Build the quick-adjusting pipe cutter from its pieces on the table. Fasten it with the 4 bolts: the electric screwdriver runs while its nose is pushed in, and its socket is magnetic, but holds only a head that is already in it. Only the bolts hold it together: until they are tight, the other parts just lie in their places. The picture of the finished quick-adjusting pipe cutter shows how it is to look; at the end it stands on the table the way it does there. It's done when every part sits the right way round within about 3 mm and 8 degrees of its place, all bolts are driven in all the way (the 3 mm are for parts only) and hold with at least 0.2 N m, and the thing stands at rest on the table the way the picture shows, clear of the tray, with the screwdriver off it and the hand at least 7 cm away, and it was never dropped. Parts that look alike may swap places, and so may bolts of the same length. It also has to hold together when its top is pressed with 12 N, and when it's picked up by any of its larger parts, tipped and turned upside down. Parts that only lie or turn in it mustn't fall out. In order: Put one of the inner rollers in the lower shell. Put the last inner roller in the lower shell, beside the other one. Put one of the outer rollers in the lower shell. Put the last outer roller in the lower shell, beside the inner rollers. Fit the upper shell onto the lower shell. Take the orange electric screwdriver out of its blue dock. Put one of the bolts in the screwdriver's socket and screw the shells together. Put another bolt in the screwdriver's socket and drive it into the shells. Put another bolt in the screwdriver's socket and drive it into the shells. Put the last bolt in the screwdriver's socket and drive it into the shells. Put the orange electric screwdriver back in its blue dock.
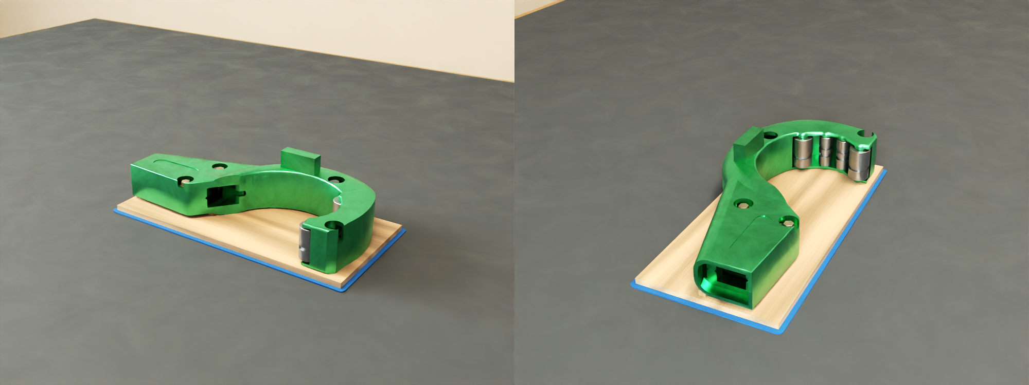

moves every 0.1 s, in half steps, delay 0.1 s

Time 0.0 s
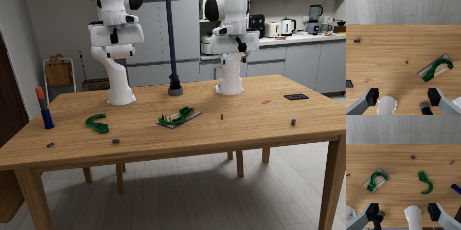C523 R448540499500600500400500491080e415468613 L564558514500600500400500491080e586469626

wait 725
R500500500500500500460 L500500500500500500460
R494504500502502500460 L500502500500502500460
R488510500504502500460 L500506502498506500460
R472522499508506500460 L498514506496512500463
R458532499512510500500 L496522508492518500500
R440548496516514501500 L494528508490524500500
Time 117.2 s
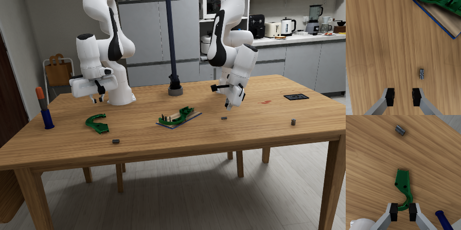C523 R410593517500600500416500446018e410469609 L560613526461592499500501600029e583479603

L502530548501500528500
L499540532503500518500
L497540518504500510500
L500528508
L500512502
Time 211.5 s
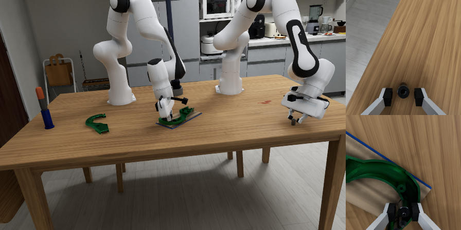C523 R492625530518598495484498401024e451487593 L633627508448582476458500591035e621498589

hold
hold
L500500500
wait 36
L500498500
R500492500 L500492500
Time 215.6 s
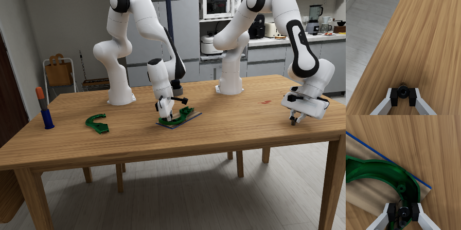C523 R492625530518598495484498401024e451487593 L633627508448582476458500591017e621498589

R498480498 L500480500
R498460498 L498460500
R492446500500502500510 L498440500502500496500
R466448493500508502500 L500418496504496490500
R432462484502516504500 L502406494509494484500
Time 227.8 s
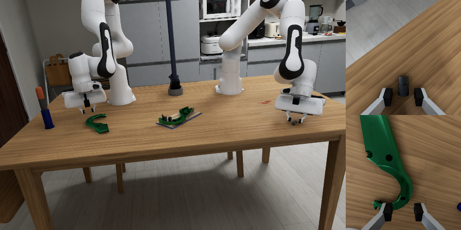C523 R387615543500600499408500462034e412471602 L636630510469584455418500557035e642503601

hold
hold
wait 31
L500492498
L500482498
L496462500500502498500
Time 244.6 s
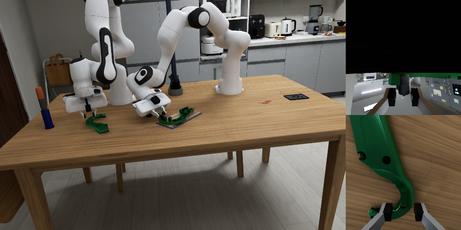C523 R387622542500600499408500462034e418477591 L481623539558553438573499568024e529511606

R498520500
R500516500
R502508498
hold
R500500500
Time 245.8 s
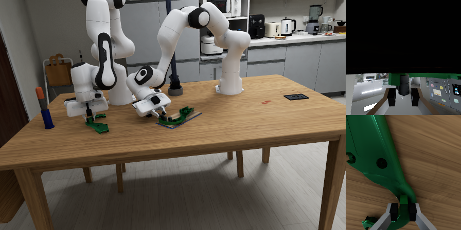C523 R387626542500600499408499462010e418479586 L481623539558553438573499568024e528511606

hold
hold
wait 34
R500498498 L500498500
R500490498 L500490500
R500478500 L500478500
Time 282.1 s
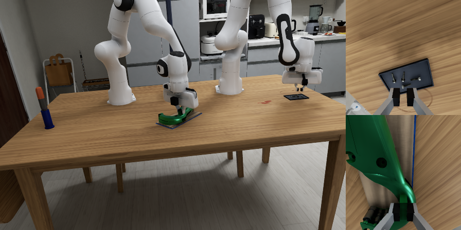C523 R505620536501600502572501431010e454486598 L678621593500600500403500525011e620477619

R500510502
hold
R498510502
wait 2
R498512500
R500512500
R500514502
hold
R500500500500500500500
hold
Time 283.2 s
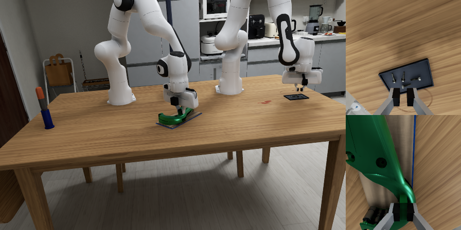C523 R505620536501600502572500430010e454486598 L678621593500600500403500525011e620477619

hold
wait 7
R500498500
R500494500
R498490500502498498500
R498488502502498496500
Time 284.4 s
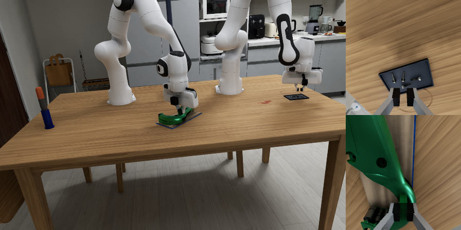C523 R505619536501600502572500431010e453486598 L678621593500600500403500525011e620477619

R498490502502500496500
hold
hold
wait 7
R500502500
R500506498
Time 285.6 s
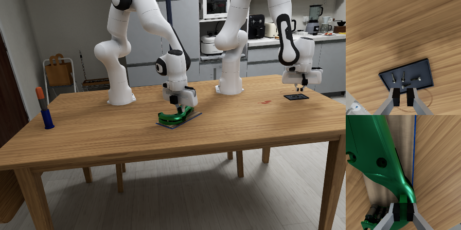C523 R505618536503600502572499431010e452485598 L678621593500600500403500525011e620477619

R500506498
R500504498
R500502500
R500504498
R502502500
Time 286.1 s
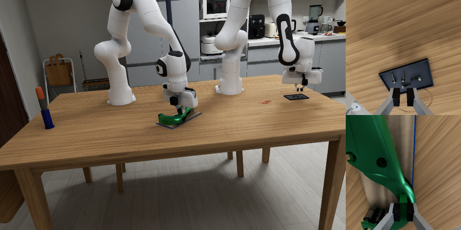C523 R505619536503600502572500431010e453486597 L678621593500600500403500525011e620477619

hold
R502502502
R500502504
hold
R498500500502500498500
R498502498
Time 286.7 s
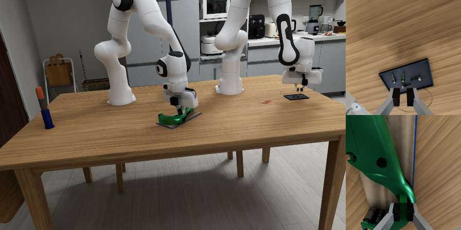C523 R505620536503600502573500431010e453486597 L678621593500600500403500525011e620477619

R500502498
R502502498
R502502500
R502504500
hold
R500504502
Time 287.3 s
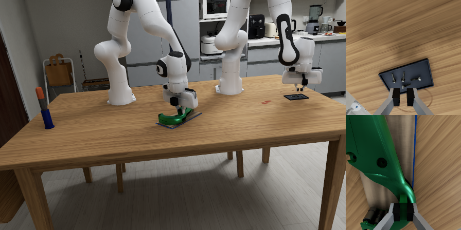C523 R505620536503600503572500431010e453486597 L678621593500600500403500525011e620477619

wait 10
R500500500
R500498500
hold
hold
R500500498
R500502498
R500502496
R500504496
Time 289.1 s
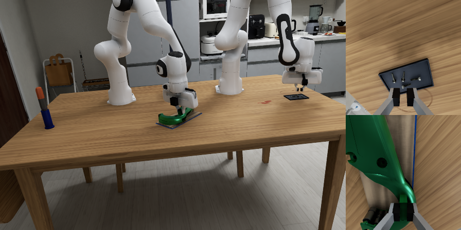C523 R505620536503600503572500431010e453486597 L678621593500600500403500525011e620477619

R500504498
hold
R498506500
R498506498
hold
hold
R500506498
R500508498
R502508500
R500498500500500500500
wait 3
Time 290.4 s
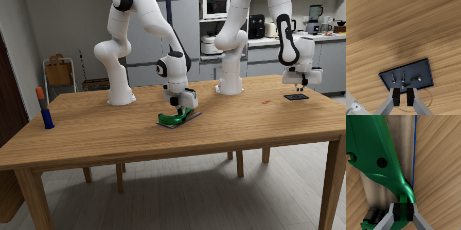C523 R505620536503600504572500431010e453486597 L678621593500600500403500525011e620477619

hold
R500500500
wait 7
R500496500
hold
R500496498
hold
R500500498
R500502500
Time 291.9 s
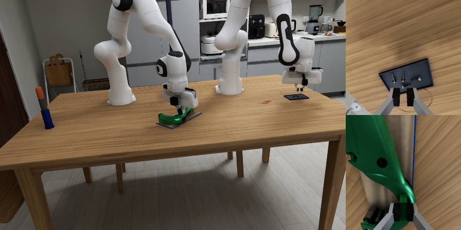C523 R505619536503600503572500431010e452486597 L678621593500600500403500525011e620477619

R502504500
hold
R500504500
hold
R498504500
R496504500
R498506498
hold
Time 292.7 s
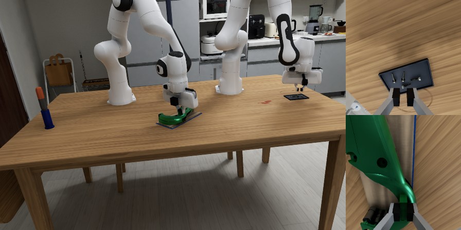C523 R505620536503600503572500431010e453486597 L678621593500600500403500525011e620477619

R500506498
R500506500
R500506502
hold
R498508500
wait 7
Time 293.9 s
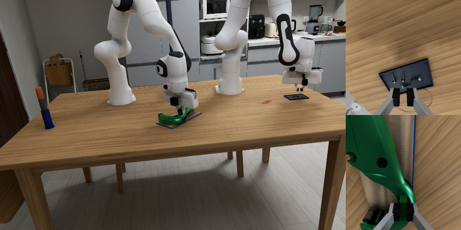C523 R505620536503600504572501431010e453486597 L678621593500600500403500525011e620477619

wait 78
R498504500
R498502500
R498498500
R498496500
R498494500
R500492502500498500500
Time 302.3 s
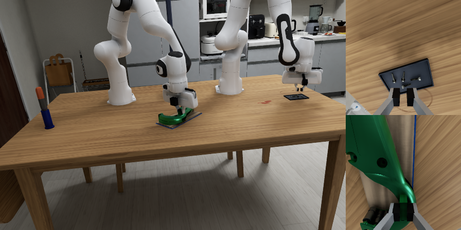C523 R505619536503600503572500431010e452486597 L678621593500600500403500525011e620477619

R502492502
R502494502500498500500
R500496500
hold
hold
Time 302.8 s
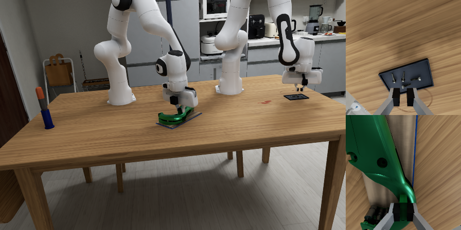C523 R505618536503600503573500432010e452485597 L678621593500600500403500525011e620477619

hold
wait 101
R500500500500500498500
R500500502
R500500502502500498500
R502498502502500496500
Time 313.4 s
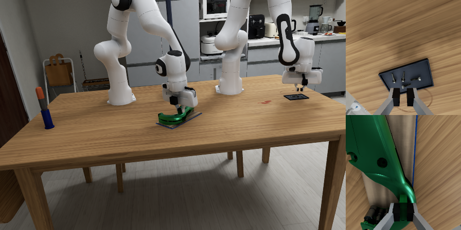C523 R505618536504600503573499432010e451485597 L678621593500600500403500525011e620477619

R500500500502500498500
hold
hold
R500498500
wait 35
R500500500
R502502500
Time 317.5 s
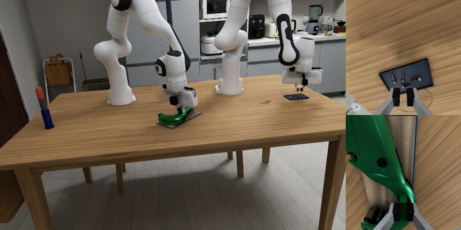C523 R505619536505600504573499432010e451485597 L678621593500600500403500525011e620477619

hold
R500502498
R500500498
R500500498
hold
R502500500
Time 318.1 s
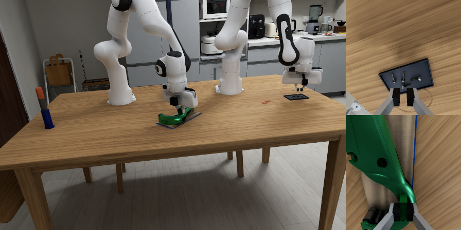C523 R505619536505600504573499432010e452486596 L678621593500600500403500525011e620477619

hold
hold
R500500500
hold
R500502500
hold
R500502500
hold
R500504500
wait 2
R500504500
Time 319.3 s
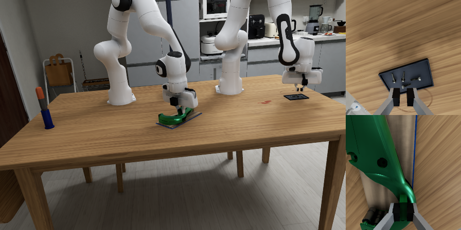C523 R505620536505600504573499432010e452486596 L678621593500600500403500525011e620477619

hold
hold
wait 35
R500502500500498498500
R502500500500498496500
R502498500
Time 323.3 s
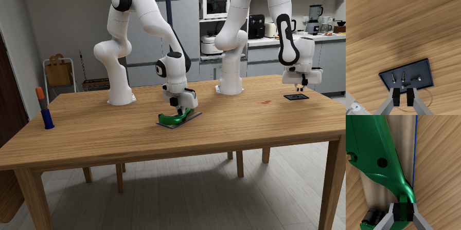C523 R505620536506600504573499432010e452486596 L678621593500600500403500525011e620477619

R502498500500500496500
R500498502
R500498502500498498500
hold
R500498500
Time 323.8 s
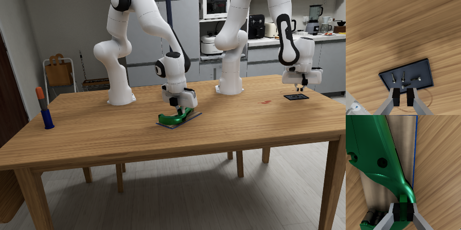C523 R505620536507600504574498432010e451486596 L678621593500600500403500525011e620477619

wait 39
R500500498
hold
hold
R502500500
R502502500
hold
R502502500
hold
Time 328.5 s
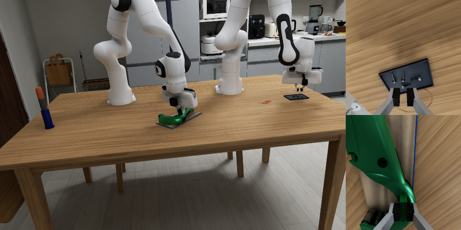C523 R505620536507600505573498432010e451486595 L678621593500600500403500525011e620477619

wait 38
R500500500500498498515
R500500500500498500514
hold
hold
hold
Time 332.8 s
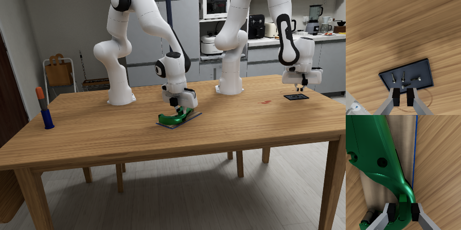C523 R505620536507600505574498433024e451486595 L678621593500600500403500525011e620477619

hold
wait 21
R502492500
R502482500
R498462500
R492448500500502500532
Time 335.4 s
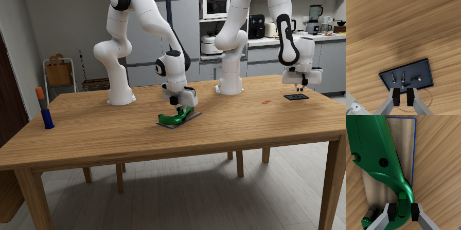C523 R505616536507600505574498433024e449484597 L678621593500600500403500525011e620477619

R466444493498504500500
R428454488500506500500
R405464481500508500500
R399470479500508502500
R399474481500508502500
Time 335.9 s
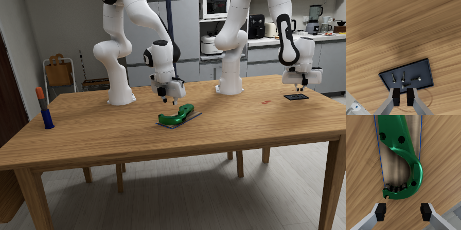C523 R487604533507600503570497429056e435475602 L678621593500600500403500525011e620477619

R397474481500508502500
R399474481500508502500
R399472477500508502500
R401470479500508502500
R403468483500508502500
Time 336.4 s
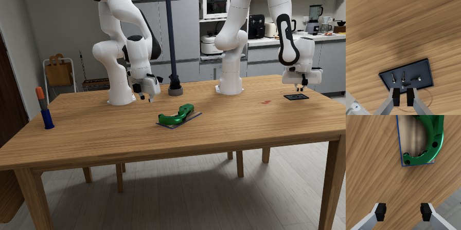C523 R460597528507600502565497424056e421470608 L678621593500600500403500525011e620477619

R403466481500508502500
R399466479500508502500
R399468479500508502500
R401472479500508502500
R401474481500510504500
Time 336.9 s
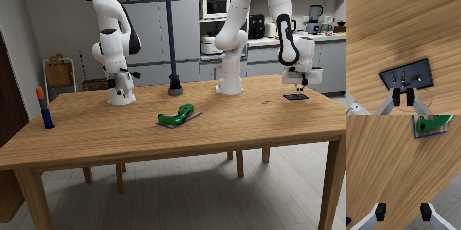C523 R433588523506600501560497420056e410468615 L678621593500600500403500525011e620477619

R401472483500510504500e465498517
R398472489500508502500
R394472493500508502500
R394472497500508502500
R396472497500508502500
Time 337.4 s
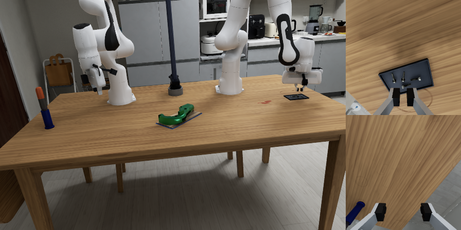C523 R405581520504600500553498415056e401468621 L678621593500600500403500525011e620477619

R398474503500510502500
R398474507500510502500
R398474513500508502500
R397476517500508502500
R399476525500508502500
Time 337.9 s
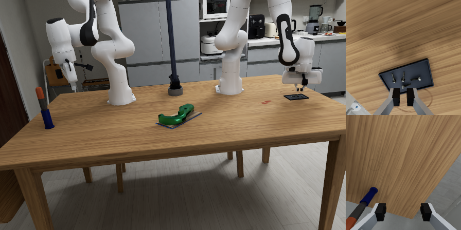C523 R378574522503600500546498411056e397468626 L678621593500600500403500525011e620477619

R403482535500508502500
R405482541500508502500
R409484543500508504500
R408484545500508504500
R406484545500508502500
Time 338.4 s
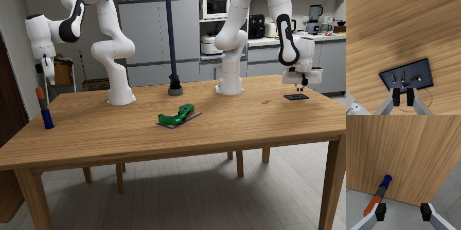C523 R353569533501600499540499408056e393469634 L678621593500600500403500525011e620477619

R411486541500508502500
R419490537500508502500
R435500530500506502500
R453514522
R474520513502502500500
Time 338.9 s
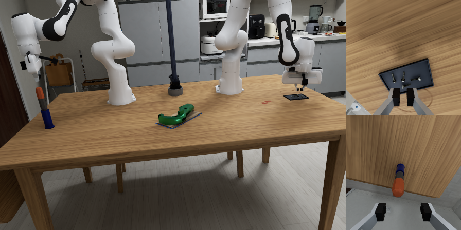C523 R333568543501600499535499406056e392469635 L678621593500600500403500525011e620477619

R490518506
R498512500500502502500
hold
R500500502
hold
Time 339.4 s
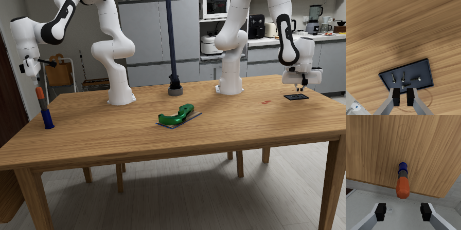C523 R332571544500600499534499406056e392469633 L678621593500600500403500525011e620477619

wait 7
R500500500
hold
R500504500500498500500
R498510500500496500500
R498522502500494500500
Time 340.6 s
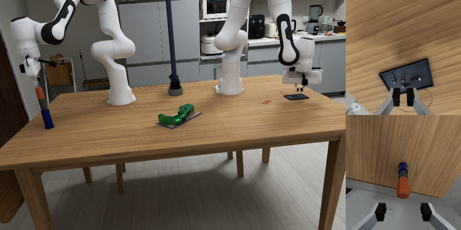C523 R332572544500600499535499406056e392469633 L678621593500600500403500525011e620477619

R498536504500492500500
R500548502500492500500
R500550498500494500500
R500544496
R502536500500498500500
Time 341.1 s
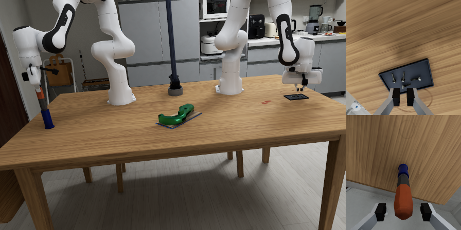C523 R331582544501600500541499409056e393469625 L678621593500600500403500525011e620477619

R502526500
R500518500
R500510498
hold
hold
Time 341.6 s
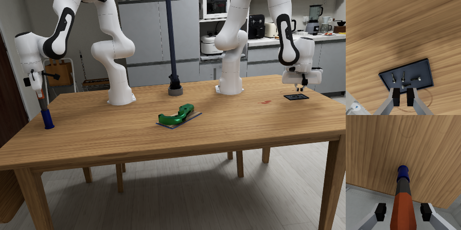C523 R332588544500600499541499409056e395469616 L678621593500600500403500525011e620477619

R500500500500500500460
R500500500500500500460
R500500500500500500460
R500500500500500500460
R500500500500500500462
hold
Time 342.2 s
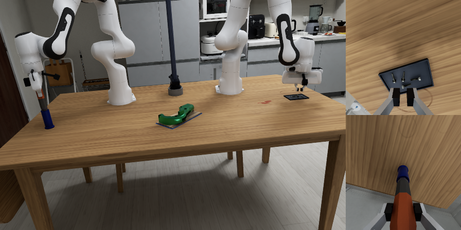C523 R332588544500600500541499409031e395469616 L678621593500600500403500525011e620477619

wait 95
L500500500500500500504
R500494500 L498506500500498500500
R500484498 L496516498500494500500
R500464498 L496528498500492500500
R500442500e478500571 L496536500500492500497
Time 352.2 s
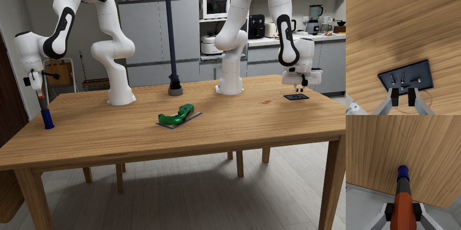C523 R332586543500600500541500409030e394469621 L678623592500600500403500523015e622479616

R500422500 L496534502
R500408500 L498526502500498500500
R502396500 L500514500
R504392500
R525412485
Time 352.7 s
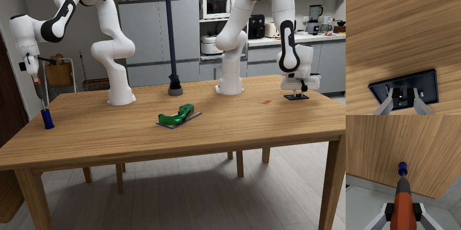C523 R332563543500600499541499409030e391470641 L677630593499600500402499520012e626482614

R555446464
R582476447
R592492441500500500500
R592498439
R590500441
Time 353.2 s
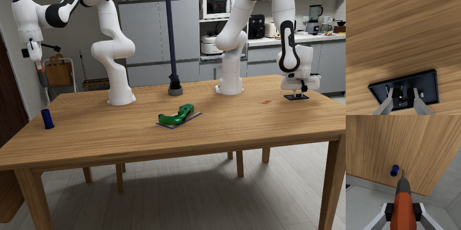C523 R350553532500600499540499409030e393470639 L677629593500600500402500520012e626482614

R590500445500502498500
R590500449
R592500453
R591500457
R595502463500500500500
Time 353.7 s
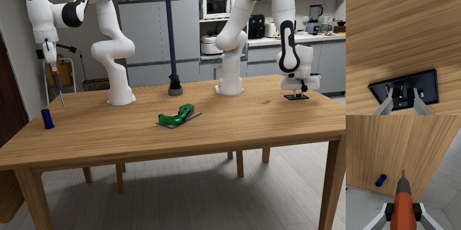C523 R374553518501600500539499408030e396468631 L677629593500600500402500520012e626482613

R597502467
R601502475
R603502483498502500500
R606502491
R606496499
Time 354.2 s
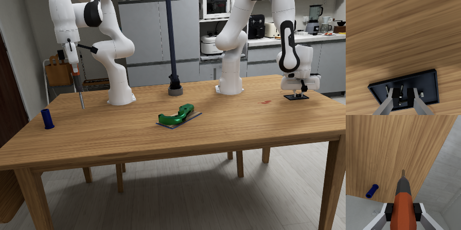C523 R400554511500600499538499407030e401467626 L677629593500600500402500520012e626482614

R608492504500500498500
R608492506
R608496508
R604498509500500500500
R604498513
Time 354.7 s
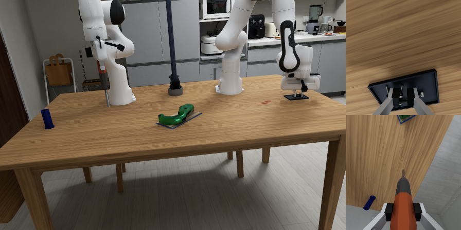C523 R429554512501600499538499407030e405467624 L677629593500600500402500520012e626482614

R604498515
R603498517500500500500
R601496521
R603496525500502498500
R605500527
